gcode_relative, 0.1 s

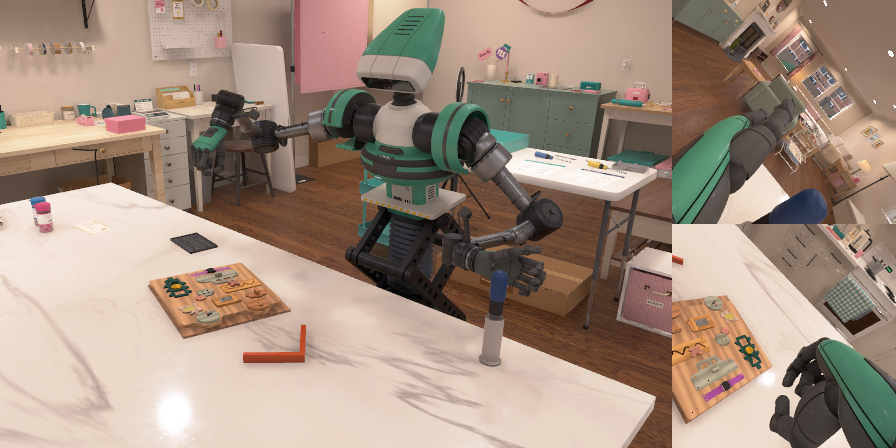R 541 -286 276, 0 0 -100, 98 19 0, 3, tips 17 34 106, 18 60 108, 6 43 74, -10 40 66, -21 39 60. L 391 564 191, 75 66 0, 66 -75 0, 0, tips 64 -96 80, 23 -81 105, 5 -84 111, -13 -78 105, -32 -68 91. Base. Camera 1493 1051 713, -70 -63 -34, -68 74 2

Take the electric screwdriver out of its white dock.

T1 G91 G1 X0.0 Y0.0 Z0.0 A0.0 B0.0 C0.0 S3.2
T2 G91 G1 X11.4 Y3.4 Z0.4
